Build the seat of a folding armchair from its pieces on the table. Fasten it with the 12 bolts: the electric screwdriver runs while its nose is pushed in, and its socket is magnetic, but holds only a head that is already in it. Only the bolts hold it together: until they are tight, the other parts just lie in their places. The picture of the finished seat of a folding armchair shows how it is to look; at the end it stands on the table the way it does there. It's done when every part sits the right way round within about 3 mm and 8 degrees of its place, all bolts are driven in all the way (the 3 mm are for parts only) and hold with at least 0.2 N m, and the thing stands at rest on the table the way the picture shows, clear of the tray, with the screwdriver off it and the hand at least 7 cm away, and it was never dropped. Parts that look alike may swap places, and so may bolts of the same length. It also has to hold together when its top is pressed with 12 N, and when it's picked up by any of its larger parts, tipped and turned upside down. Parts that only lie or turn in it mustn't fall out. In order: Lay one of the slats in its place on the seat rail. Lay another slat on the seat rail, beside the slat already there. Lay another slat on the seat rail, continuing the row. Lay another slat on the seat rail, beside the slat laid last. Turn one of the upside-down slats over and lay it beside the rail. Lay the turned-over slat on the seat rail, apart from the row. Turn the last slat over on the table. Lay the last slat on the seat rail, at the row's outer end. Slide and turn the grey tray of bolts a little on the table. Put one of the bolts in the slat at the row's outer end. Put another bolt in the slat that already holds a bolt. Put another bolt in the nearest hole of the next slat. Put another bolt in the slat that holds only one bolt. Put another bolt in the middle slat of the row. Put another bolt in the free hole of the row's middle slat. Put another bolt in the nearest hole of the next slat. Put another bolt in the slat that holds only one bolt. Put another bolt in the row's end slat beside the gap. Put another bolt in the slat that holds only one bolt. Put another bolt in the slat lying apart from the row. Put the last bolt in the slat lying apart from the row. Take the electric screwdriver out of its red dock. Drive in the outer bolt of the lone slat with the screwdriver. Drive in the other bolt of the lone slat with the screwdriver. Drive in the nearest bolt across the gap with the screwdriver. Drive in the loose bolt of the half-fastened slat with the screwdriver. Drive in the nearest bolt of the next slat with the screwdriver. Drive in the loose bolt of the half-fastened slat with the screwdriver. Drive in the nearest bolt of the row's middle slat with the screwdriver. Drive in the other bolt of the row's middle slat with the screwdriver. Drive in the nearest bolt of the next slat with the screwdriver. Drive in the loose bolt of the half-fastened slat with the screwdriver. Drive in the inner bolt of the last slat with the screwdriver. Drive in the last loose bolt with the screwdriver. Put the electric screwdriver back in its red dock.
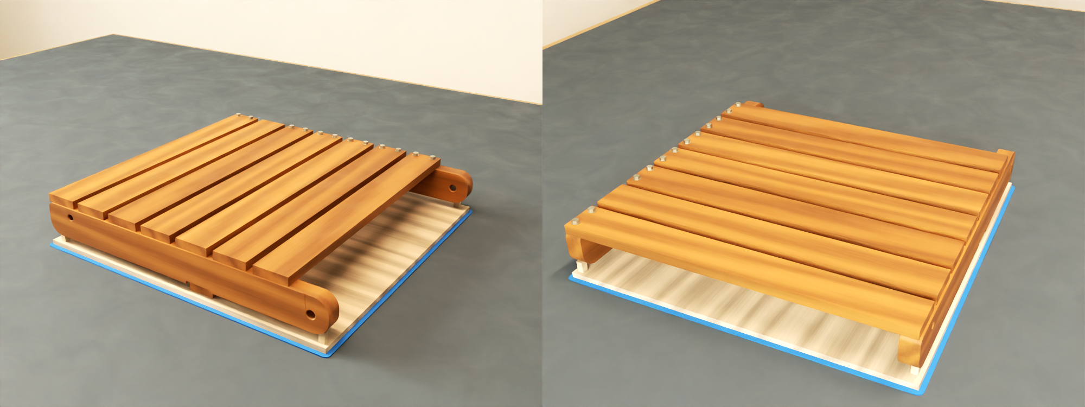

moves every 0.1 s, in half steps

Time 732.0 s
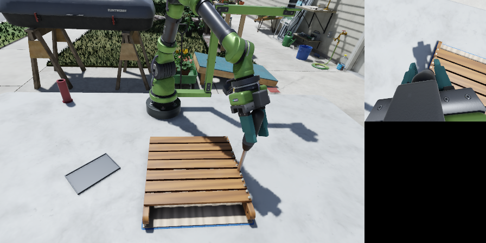C537 R553586351530584456417500444038e497511438

hold
hold
hold
hold
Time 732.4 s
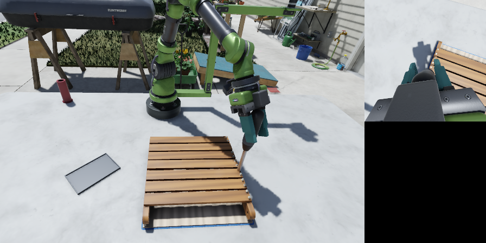C537 R553586351530584456417500444038e497511438

hold
hold
R498512501
hold
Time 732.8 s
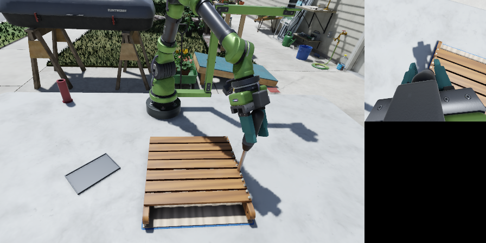C537 R553587351530584456418500443038e497511438

hold
R497512499
hold
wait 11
R498510501
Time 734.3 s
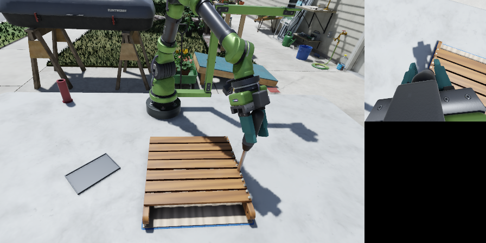C537 R553587351530584456417500444038e497511438

R500500500
R499490498
R499478492
R499470483
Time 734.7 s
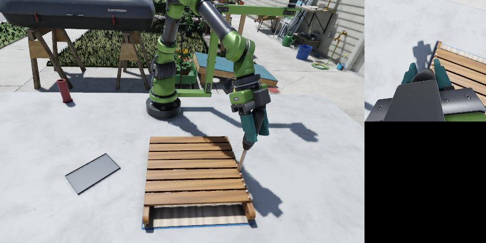C537 R553585350530585456417500444038e497511438

R499478477
R500500478
R501504487
hold
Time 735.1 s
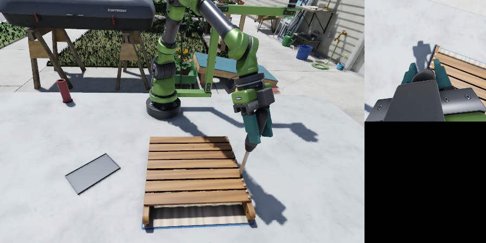C537 R553583346530585456417500444038e498512436

hold
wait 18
R502500499
R502502499
R500502500
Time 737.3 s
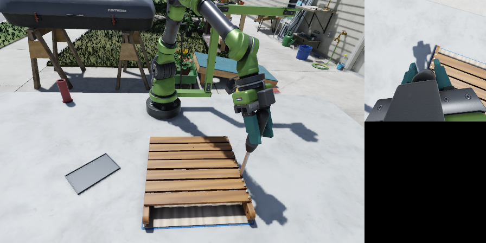C537 R553583346530584456417500444038e498512435

R498506501
R497510499
R500514500
R500516500
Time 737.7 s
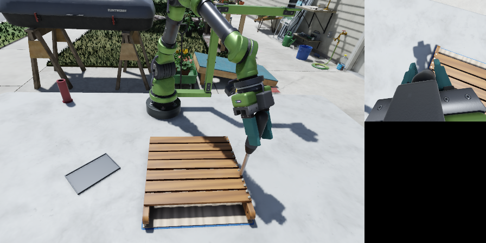C537 R553584346530584456417500444038e498513435

R500516500
hold
R498512501
hold
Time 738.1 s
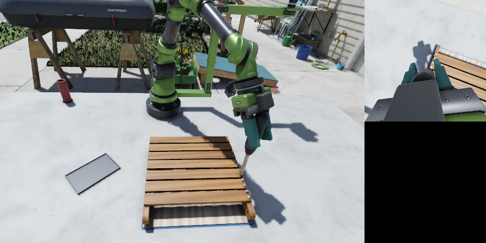C537 R553585346530584456417500444038e498513435

hold
hold
hold
R500512500
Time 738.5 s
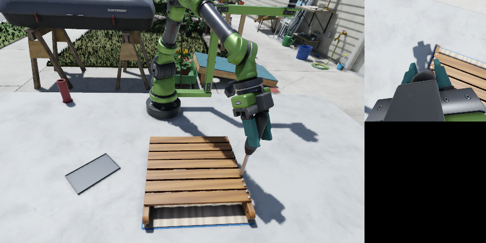C537 R553585346530584456417500444038e498513435

hold
hold
hold
hold
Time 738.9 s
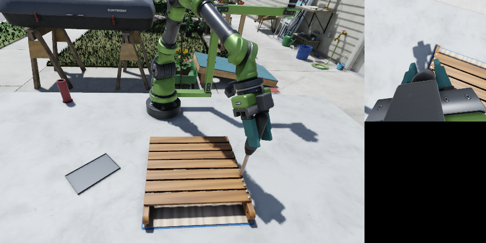C537 R553586346530584456417500444038e498513435

R498512501
hold
hold
hold
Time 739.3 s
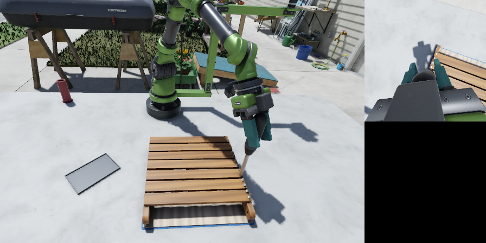C537 R553586346530584456417500444038e498513435

hold
hold
R500512500
hold
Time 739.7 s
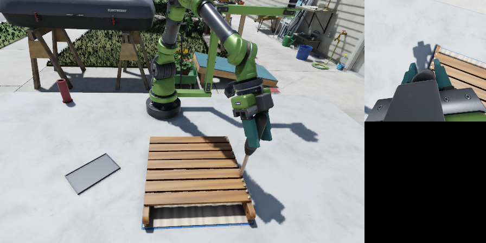C537 R553586346530584456417500444038e498513435

hold
R498512501
hold
hold
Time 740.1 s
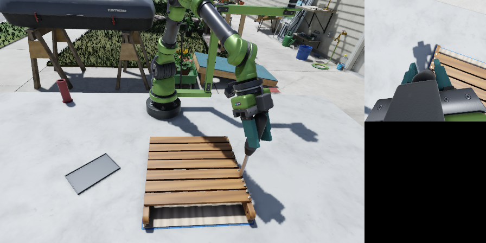C537 R553586346530584456417500444038e498513435

R500512500
hold
hold
R498512501
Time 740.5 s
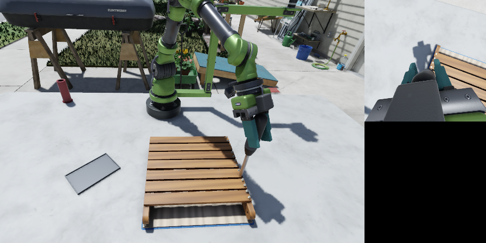C537 R553586346530585456417500444038e498513435

hold
hold
hold
hold
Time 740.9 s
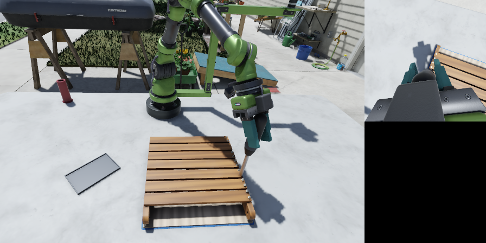C537 R553586346530584456417500444038e498513435

hold
R500512500
hold
hold
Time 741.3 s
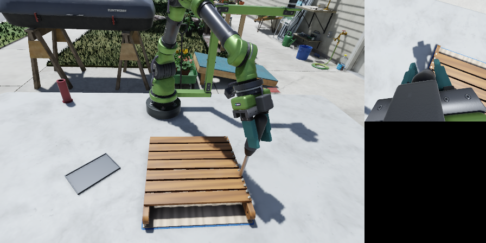C537 R553586346530585456417500444038e498513435

R498512501
hold
hold
hold
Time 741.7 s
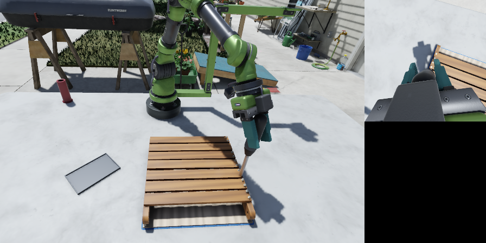C537 R553586346530584456417500444038e498513435

hold
hold
R500512500
hold
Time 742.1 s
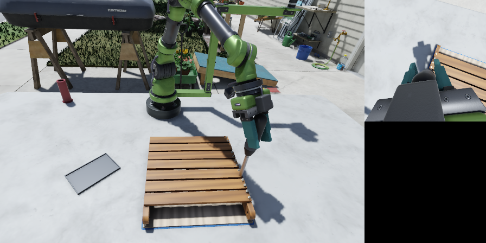C537 R553587346531584456418500443038e498513434

hold
hold
hold
hold
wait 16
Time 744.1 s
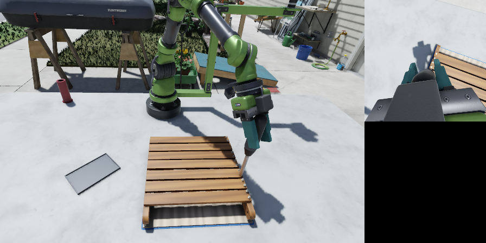C537 R553587346530585456417500444038e498513434

R501506502
R501500502
R500490500
R499480498
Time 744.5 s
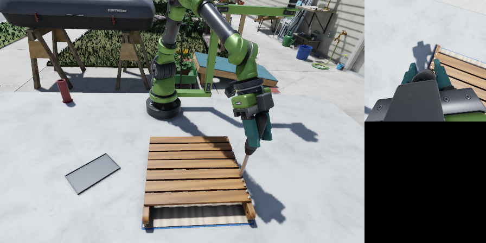C537 R553585346530584456417500444038e498513435

R498474490
R500474478
R501490476
R501500482
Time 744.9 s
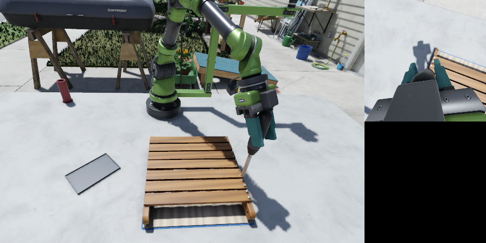C537 R553582342530585456417500444038e499513433

R498504490
R498502496
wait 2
R500498500
hold
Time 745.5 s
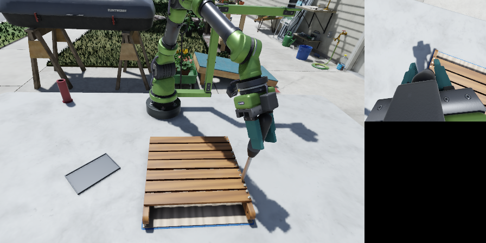C537 R553583341530584456417500444038e499514432

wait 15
R502500499
hold
R503502501
R500504500
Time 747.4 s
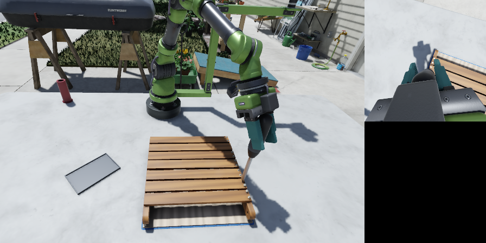C537 R553583341530584456417500444038e499514432

R498508501
R498512501
R499518503
R501520502
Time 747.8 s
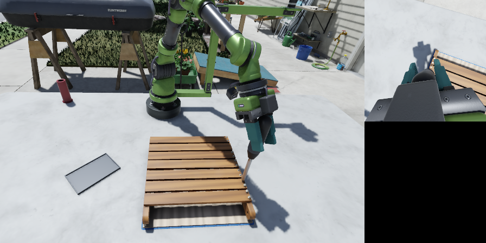C537 R553584341530584455417500444038e499514431

R500518500
hold
hold
hold
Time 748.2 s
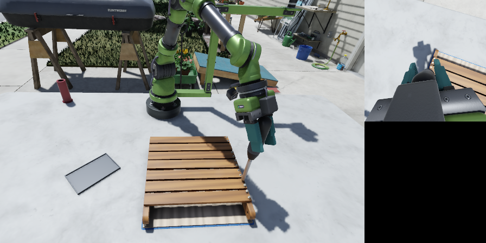C537 R553585341530584456417500444038e499514431

R501516502
hold
hold
hold
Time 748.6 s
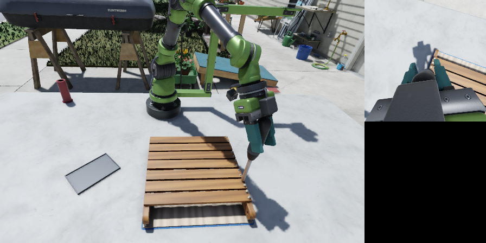C537 R554585341530584456417500444038e500514431

hold
hold
hold
R498512501
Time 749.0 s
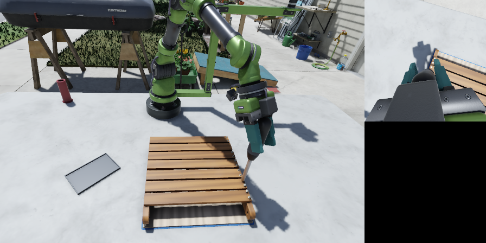C537 R554585341530584456417500444038e500514431

hold
hold
R500512500
hold
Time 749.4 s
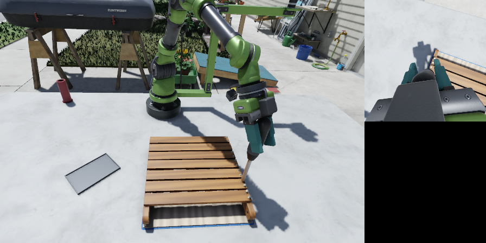C537 R553586341530584456417500444038e499514431

hold
hold
hold
R498512501
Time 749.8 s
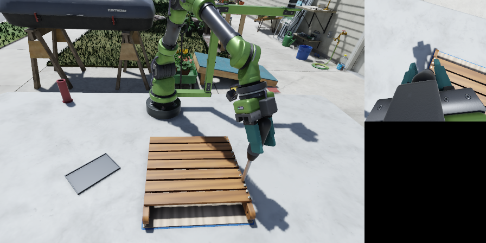C537 R553586341530584456417500444038e500514431

hold
hold
R500512500
hold
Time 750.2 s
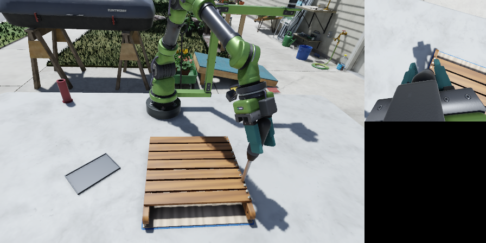C537 R553586341530584456417500444038e499514431

hold
hold
hold
hold
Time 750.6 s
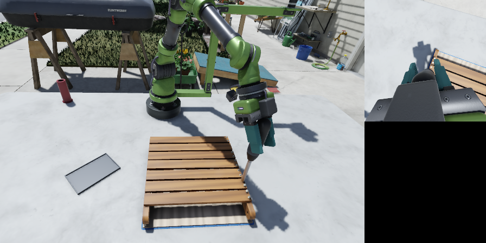C537 R553586341530584456417500444038e500514431

R498512501
hold
hold
hold
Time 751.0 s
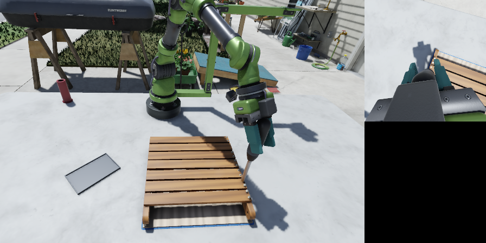C537 R553586341530584456417500444038e499514431

hold
R500512500
hold
R500512500
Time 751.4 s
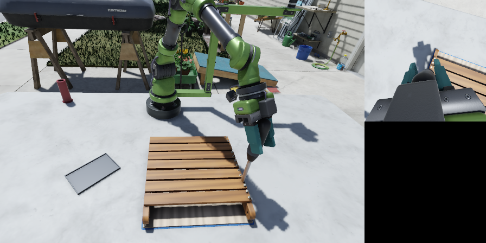C537 R553586341530584456417500444038e500515431

hold
hold
hold
R500512500
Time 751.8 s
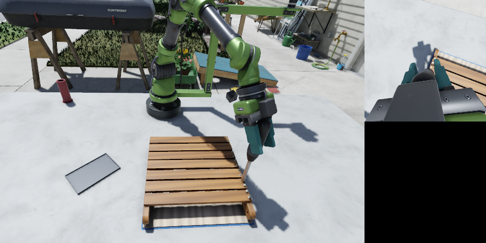C537 R553586341530584456417500444038e500515431

hold
hold
hold
R500512500
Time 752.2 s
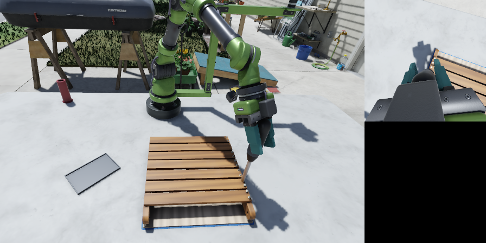C537 R554587341530585456417500444038e500515431

hold
hold
hold
hold
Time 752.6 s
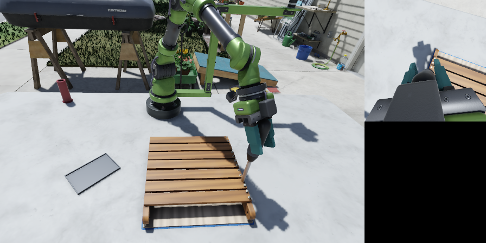C537 R554587341530585456417500444038e500515431

hold
hold
hold
hold
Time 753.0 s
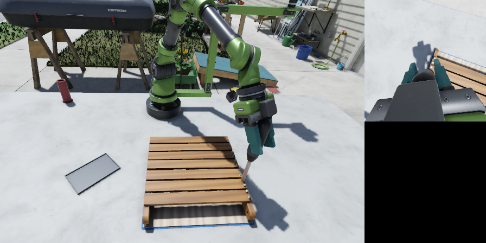C537 R554587341530585456417500444038e500515431

hold
hold
hold
hold
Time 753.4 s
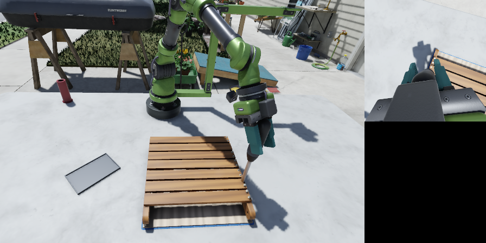C537 R554587341530585456417500444038e500515431

hold
hold
hold
hold
